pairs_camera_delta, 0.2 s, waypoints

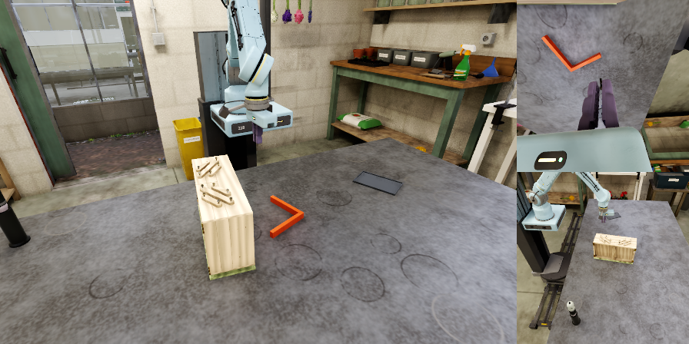R -4 -100 801, 1 88 48, -48 -42 77, 6. Base. Camera 521, -2 -88 -48

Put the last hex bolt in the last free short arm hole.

position x=-46 y=+10 z=-12 rotation rx=+3.3 ry=+4.7 rz=-4.5 grip=-6 | base forward=+0 left=+0 turn_left=+0.0
